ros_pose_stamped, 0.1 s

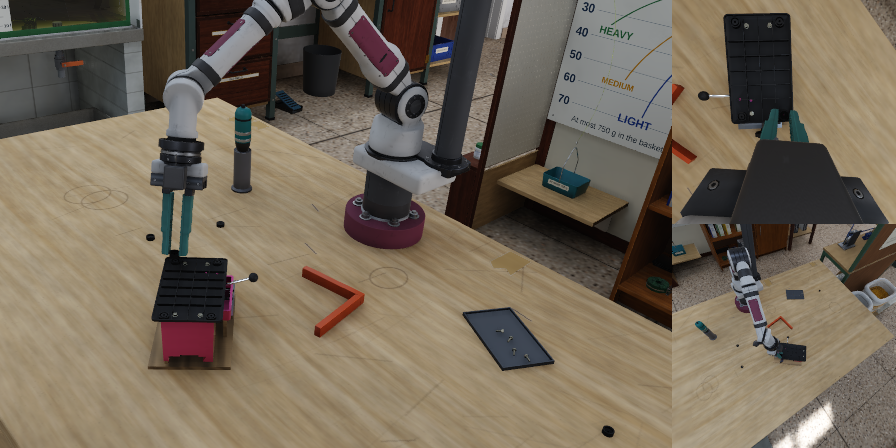R 497 -16 120, 24 24 -94, 70 -71 0, 16. Camera 973 785 699, -63 -60 -49, -72 68 9
pose: {position: {x: 0.4966, y: -0.0160, z: 0.1203}, orientation: {x: -0.911, y: -0.375, z: -0.160, w: 0.065}}
gripper: {position: 0.0157}

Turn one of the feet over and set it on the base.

pose: {position: {x: 0.4959, y: -0.0167, z: 0.1183}, orientation: {x: -0.911, y: -0.375, z: -0.160, w: 0.065}}
gripper: {position: 0.0000}
